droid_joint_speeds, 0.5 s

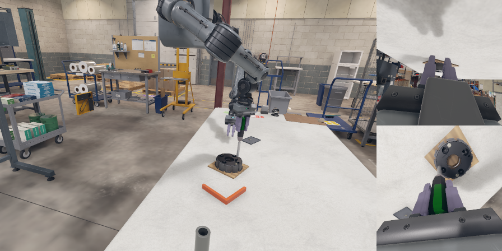R joints 63 29 -99 101 -72 -27 26, 363 -116 203, -1 1 -100, -73 -69 0, 28. L joints 45 43 -127 88 11 5 -142, 258 128 64, 10 -69 -71, 99 14 1, 18. Torso joints 637. Base. Camera 525 -1080 549, -40 85 -34, 90 43 4

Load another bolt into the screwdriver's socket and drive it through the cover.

[-0.01, 0.00, 0.00, -0.01, 0.01, 0.00, -0.01, 1.00, 0.00, 0.00, 0.00, 0.00, 0.00, 0.00, 0.00, 0.81, 0.000, 0.000, 0.000, 0.000]
